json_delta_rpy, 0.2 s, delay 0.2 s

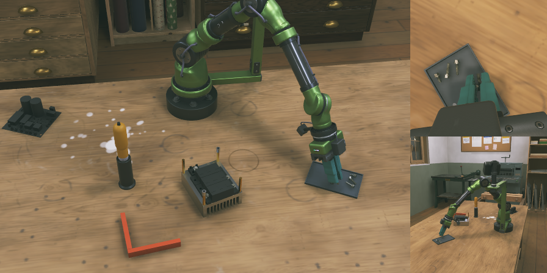R 425 349 42, 37 25 -89, 63 -78 4, 11. Camera 1372 -139 1070, -74 10 -66, 13 99 0

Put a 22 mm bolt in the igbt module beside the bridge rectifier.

{"arm": {"position": {"x": -4.7, "y": -21.4, "z": 3.3}, "rotation": {"roll": -5.5, "pitch": 3.3, "yaw": 4.1}, "grip": 0.00}}
